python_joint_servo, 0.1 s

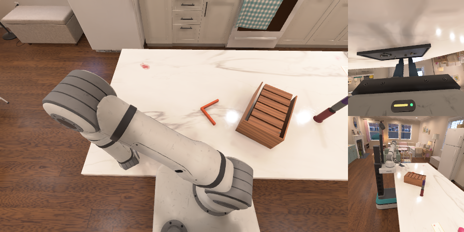R joints -72 52 132 -137 58 4, 333 412 28, 73 37 -58, -44 90 0, 12. Torso joints 502. Base. Head 0 58. Camera -7 150 759, 53 0 -85, 0 -100 0
arm.servo_j([-1.252, 0.908, 2.310, -2.389, 1.006, 0.069])
arm.gripper.move(0.012)
torso.move(0.502)
base.move(0.000, 0.000, 0.000)
head.move(0.001, 1.010)

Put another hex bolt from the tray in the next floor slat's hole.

arm.servo_j([-1.251, 0.911, 2.308, -2.389, 1.006, 0.069])
